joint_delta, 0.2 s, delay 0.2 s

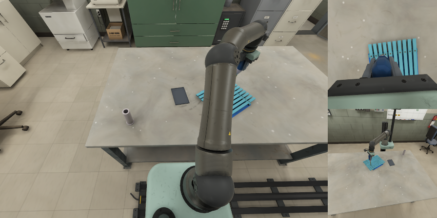R joints 2 53 -52 62 35 67 16, 651 -333 191, 13 -22 -97, -87 -49 0, 33. Torso joints 433. Base. Camera 5 148 674, 57 -1 -82, -2 -100 0

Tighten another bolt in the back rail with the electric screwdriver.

R504510502468499516517490
